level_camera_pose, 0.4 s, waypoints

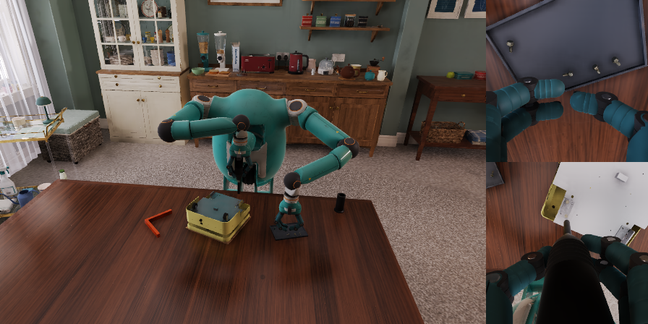R -11 687 1227, -3 100 1, -100 -3 1, 22, tips 0 -20 146, 12 21 146, -12 17 147. L 200 883 1088, -1 100 -6, 98 0 -21, 5, tips 0 12 129, 12 -10 131, -12 -10 131. Base. Camera 922, 0 46 89, 100 -1 0
R497672557497600501400497501022t500500500i500500500m500500500 L550721522499600494598500479005t500500500i500500500m500500500 B500500500

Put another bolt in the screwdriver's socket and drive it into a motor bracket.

R497671557497600501400497501006t500531484i500471485m500479491 L550729522497599486599501483005m500501500
